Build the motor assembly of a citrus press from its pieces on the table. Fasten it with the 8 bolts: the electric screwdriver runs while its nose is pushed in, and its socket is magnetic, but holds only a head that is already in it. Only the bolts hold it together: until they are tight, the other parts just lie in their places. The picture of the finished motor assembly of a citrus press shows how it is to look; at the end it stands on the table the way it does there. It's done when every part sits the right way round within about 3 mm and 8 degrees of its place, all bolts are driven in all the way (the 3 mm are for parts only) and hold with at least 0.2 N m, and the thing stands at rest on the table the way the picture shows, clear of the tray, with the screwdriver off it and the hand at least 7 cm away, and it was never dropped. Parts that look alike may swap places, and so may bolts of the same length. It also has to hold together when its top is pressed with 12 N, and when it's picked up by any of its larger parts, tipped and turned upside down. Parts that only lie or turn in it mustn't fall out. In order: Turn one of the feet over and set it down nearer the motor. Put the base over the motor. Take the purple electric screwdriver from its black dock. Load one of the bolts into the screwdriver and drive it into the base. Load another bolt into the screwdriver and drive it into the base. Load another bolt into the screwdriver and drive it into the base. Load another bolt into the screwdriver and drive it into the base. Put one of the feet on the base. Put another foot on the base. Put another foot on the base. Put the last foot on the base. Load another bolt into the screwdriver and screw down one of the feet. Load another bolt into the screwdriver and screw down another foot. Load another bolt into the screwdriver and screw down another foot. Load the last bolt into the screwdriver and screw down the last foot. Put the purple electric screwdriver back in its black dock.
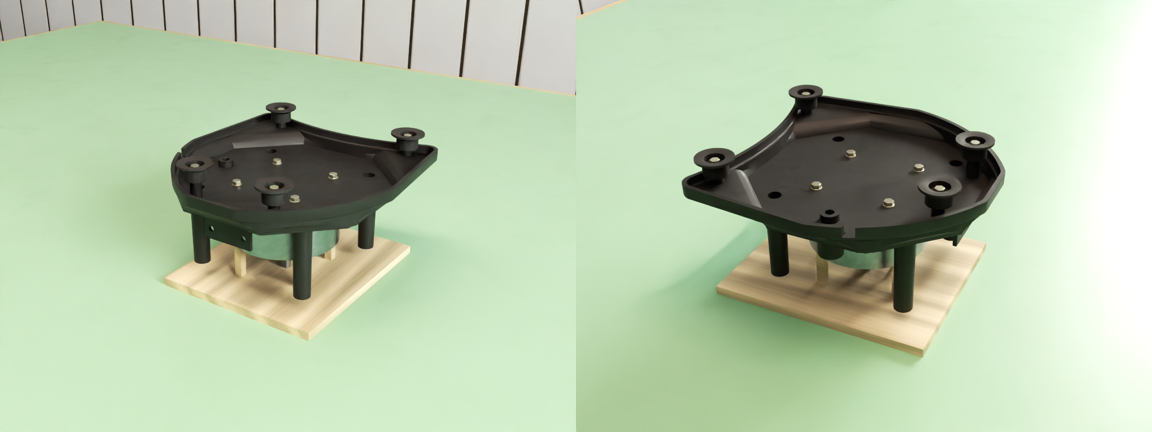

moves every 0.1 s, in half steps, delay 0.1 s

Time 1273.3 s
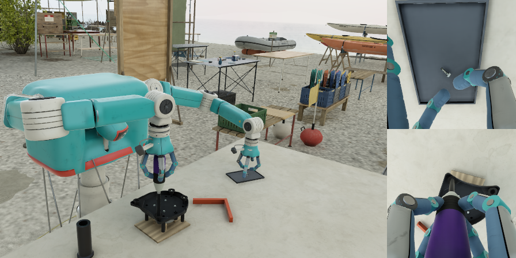C519 R479610470501600499474501597027t500478620i520500619m500519619r479500619e417557432 L569662595499600500407499536011t500512611i593500611m500488611r404500609e520595646

Ri466496475m498470479r535496473
Ri466496475m498470479r535496473
Ri466496475m498470479r535496473
Ri466496475m498470479r535496473
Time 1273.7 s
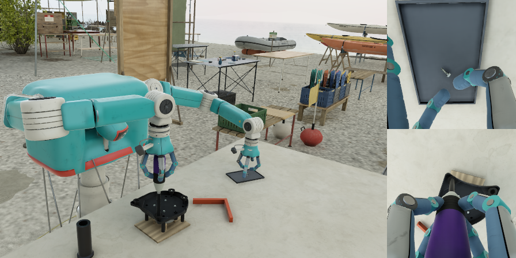C519 R479610470501600499474501597027t500478620i520500619m500519619r479500619e417557432 L569662595499600500407499536011t500512611i593500611m500488611r404500609e520595646

Ri466496475m498470479r535496473
Ri466496475m498470479r535496473
Ri466496475m498470479r535496473
Ri466496475m498470479r535496473
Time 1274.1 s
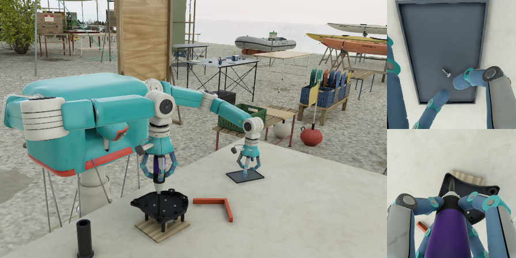C519 R479610470501600499474501597027t500478620i520500619m500519619r479500619e417557432 L569662595499600500407499536011t500512611i593500611m500488611r404500609e520595646

Ri466496475m498470479r535496473
Ri466496475m498470479r535496473
Ri466496475m498470479r535496473
Ri466496475m498470479r535496473
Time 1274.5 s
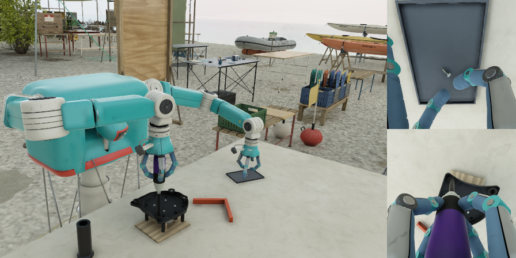C519 R479610470501600499474501597027t500478620i520500619m500519619r479500619e417557432 L569662595499600500407499536011t500512611i593500611m500488611r404500609e520595646

Ri466496475m498470479r535496473
Ri466496475m498470479r535496473
Ri466496475m498470479r535496473
Ri466496475m498470479r535496473
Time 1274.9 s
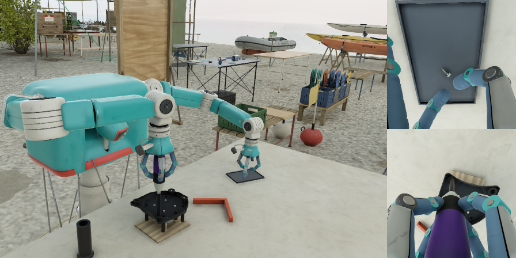C519 R479610470501600499474501597027t500478620i520500619m500519619r479500619e417557432 L569662595499600500407499536011t500512611i593500611m500488611r404500609e520595646

Ri466496475m498470479r535496473
Ri466496475m498470479r535496473
Ri466496475m498470479r535496473
Ri466496475m498470479r535496473
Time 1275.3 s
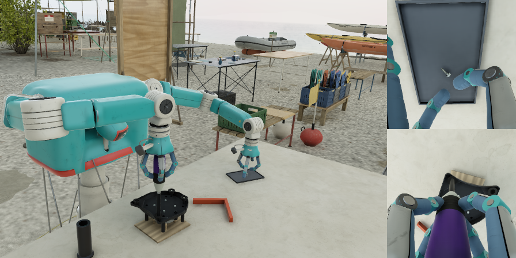C519 R479610470501600499474501597027t500478620i520500619m500519619r479500619e417557432 L569662595499600500407499536011t500512611i593500611m500488611r404500609e520595646

Ri466496475m498470479r535496473
Ri466496475m498470479r535496473
Ri466496475m498470479r535496473
Ri466496475m498470479r535496473
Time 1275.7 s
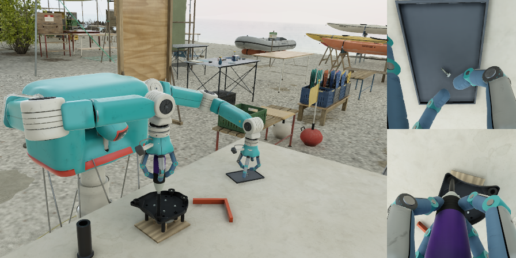C519 R479610470501600499474501597027t500478620i520500619m500519619r479500619e417557432 L569662595499600500407499536011t500512611i593500611m500488611r404500609e520595646

Ri466496475m498470479r535496473
Ri466496475m498470479r535496473
Ri466496475m498470479r535496473
Ri466496475m498470479r535496473
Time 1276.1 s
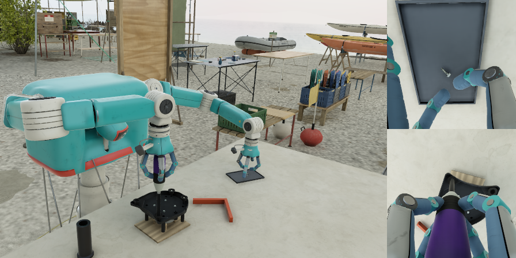C519 R479610470501600499474501597027t500478620i520500619m500519619r479500619e417557432 L569662595499600500407499536011t500512611i593500611m500488611r404500609e520595646

Ri466496475m498470479r535496473
Ri466496475m498470479r535496473
Ri466496474m498470478r535496473
Ri466496474m498470478r535496473
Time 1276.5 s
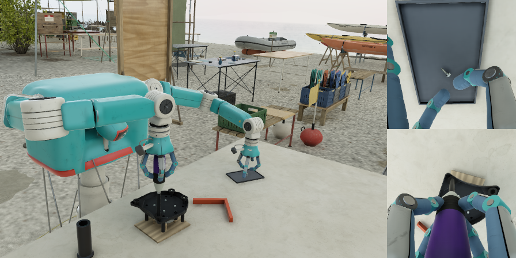C519 R479610470501600499474501597027t500478620i520500619m500519619r479500619e417557432 L569662595499600500407499536011t500512611i593500611m500488611r404500609e520595646

Ri466496475m498470479r535496473
Ri466496475m498470479r535496473
Ri466496475m498470479r535496473
Ri466496475m498470479r535496473
